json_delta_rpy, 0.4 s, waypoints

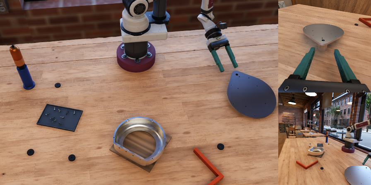R 133 374 37, 88 23 -40, 25 -97 0, 55. Camera 985 -111 954, -64 8 -77, 12 99 0

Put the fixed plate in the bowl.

{"arm": {"position": {"x": 40.9, "y": 18.0, "z": -20.8}, "rotation": {"roll": 0.0, "pitch": 0.0, "yaw": 0.8}, "grip": 0.63}}
